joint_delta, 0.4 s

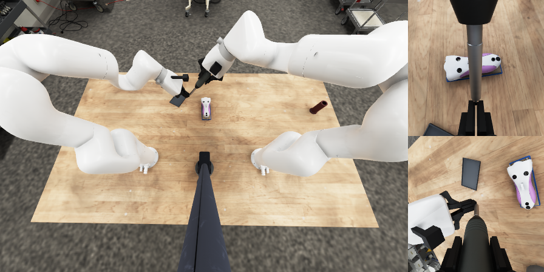R joints 42 -19 -4 134 30 46 39, 380 1 293, 5 52 -85, -30 -80 -51, 32. L joints 64 -16 -46 149 43 41 -111, 392 114 155, -6 -63 -77, -99 10 -1, 2. Camera -104 1 782, 36 0 -93, 1 -100 0

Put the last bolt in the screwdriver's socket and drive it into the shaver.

R487496513504507496578488 L502498504503505489501498
